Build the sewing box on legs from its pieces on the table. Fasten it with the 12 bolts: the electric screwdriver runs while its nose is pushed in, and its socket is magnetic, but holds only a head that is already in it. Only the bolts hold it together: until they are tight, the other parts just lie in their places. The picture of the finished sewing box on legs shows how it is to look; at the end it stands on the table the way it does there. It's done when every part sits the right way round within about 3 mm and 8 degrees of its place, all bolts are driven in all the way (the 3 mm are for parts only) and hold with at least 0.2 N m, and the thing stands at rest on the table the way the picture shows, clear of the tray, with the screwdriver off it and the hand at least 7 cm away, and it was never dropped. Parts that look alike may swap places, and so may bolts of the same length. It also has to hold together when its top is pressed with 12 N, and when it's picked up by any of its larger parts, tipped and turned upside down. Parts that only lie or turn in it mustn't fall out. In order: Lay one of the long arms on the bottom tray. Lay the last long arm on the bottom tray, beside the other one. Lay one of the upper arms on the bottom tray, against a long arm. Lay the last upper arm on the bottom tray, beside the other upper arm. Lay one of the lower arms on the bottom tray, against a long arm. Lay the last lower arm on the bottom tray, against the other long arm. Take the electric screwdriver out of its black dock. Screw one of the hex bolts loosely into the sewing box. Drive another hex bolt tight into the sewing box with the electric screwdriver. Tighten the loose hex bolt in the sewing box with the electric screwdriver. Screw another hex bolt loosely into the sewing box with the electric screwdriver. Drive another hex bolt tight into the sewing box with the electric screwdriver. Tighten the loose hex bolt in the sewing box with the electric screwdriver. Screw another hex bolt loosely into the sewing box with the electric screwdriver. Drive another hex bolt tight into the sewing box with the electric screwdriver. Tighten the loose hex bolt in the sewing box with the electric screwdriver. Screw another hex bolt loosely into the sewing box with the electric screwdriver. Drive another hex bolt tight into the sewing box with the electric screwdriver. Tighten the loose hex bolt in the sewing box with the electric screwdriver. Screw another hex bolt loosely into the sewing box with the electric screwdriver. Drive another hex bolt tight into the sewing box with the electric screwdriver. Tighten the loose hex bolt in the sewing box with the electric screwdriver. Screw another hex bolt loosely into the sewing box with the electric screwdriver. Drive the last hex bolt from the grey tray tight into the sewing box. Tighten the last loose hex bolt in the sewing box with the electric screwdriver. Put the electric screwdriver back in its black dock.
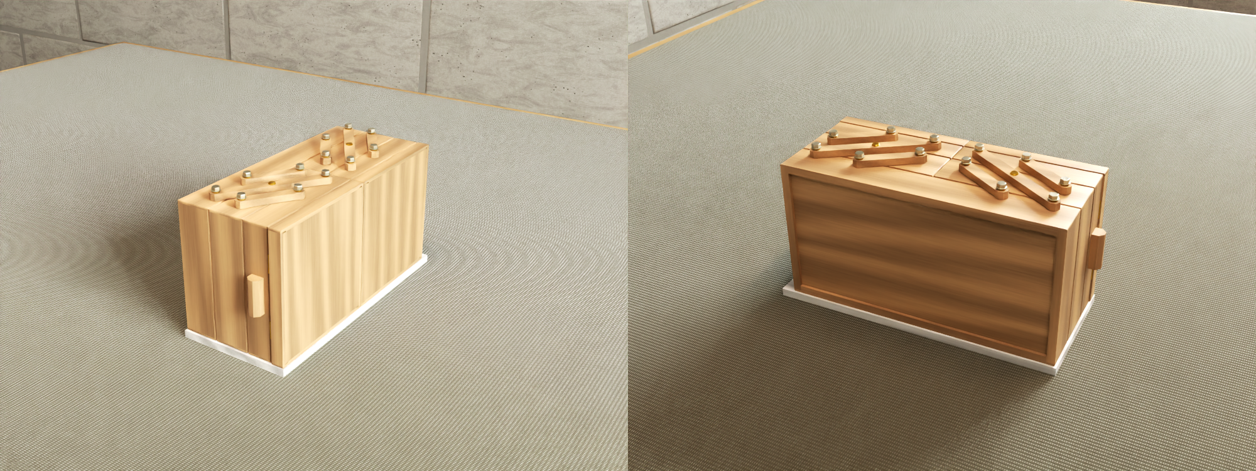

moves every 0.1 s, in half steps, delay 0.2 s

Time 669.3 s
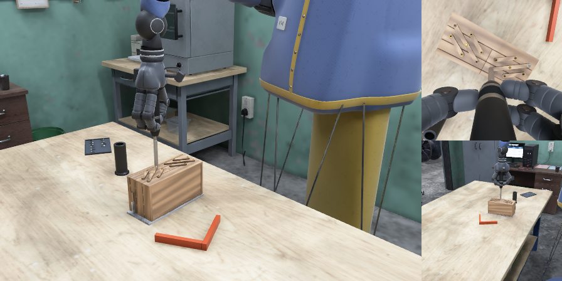C522 R462590504498600498472497404017t500476659i515518659m485513660e430470603

hold
hold
hold
hold
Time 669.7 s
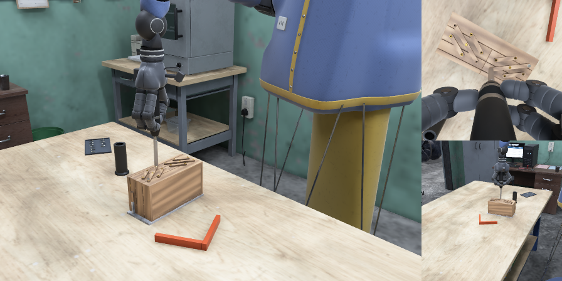C522 R462590504498600498472497404017t500476659i515518659m485513660e430470603

hold
hold
hold
hold
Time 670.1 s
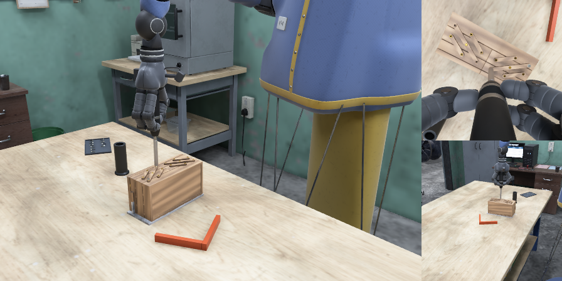C522 R462590504498600498472497404017t500476659i515518659m485513660e430470603

hold
hold
hold
hold
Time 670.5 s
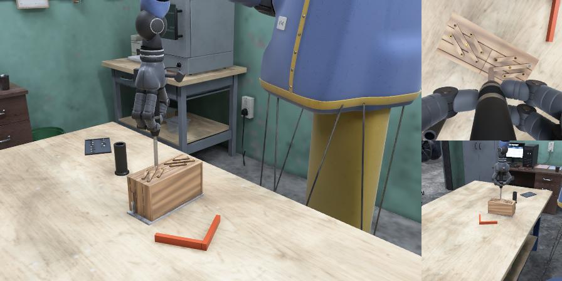C522 R462590504498600498472497404017t500476659i515518659m485513660e430470603

hold
hold
hold
hold
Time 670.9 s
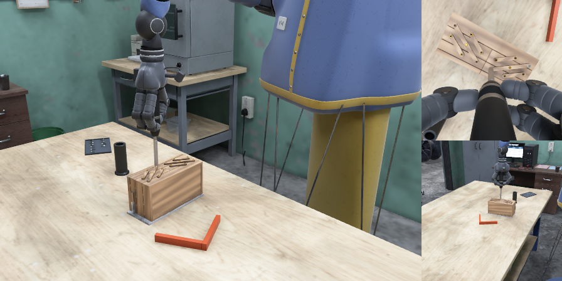C522 R462590504498600498472497404017t500476659i515518659m485513660e430470603

hold
hold
hold
hold
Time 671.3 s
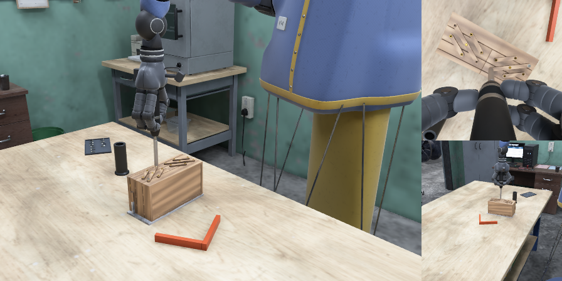C522 R462590504498600498472497404017t500476659i515518659m485513660e430470603

hold
hold
hold
hold
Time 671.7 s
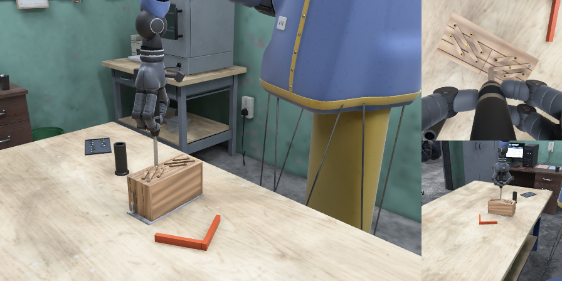C522 R462590504498600498472497404017t500476659i515518659m485513660e430470603

hold
hold
hold
hold
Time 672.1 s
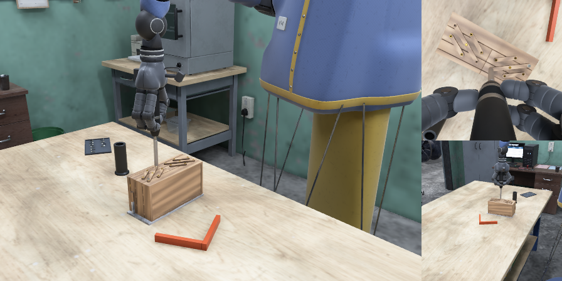C522 R462590504498600498472497404017t500476659i515518659m485513660e430470603

hold
hold
hold
hold
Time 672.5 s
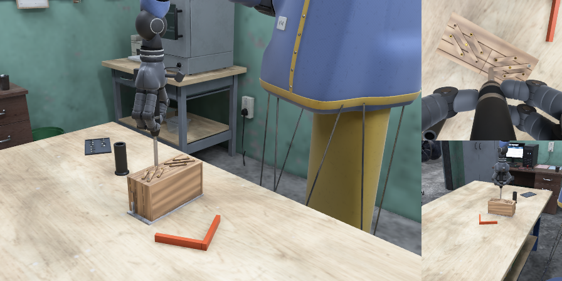C522 R462590504498600498472497404017t500476659i515518659m485513660e430470603

hold
hold
hold
hold
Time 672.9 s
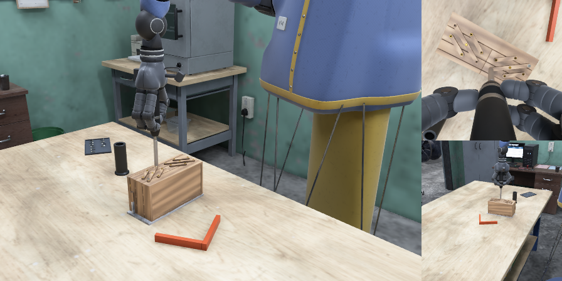C522 R462590504498600498472497404017t500476659i515518659m485513660e430470603

hold
hold
hold
hold
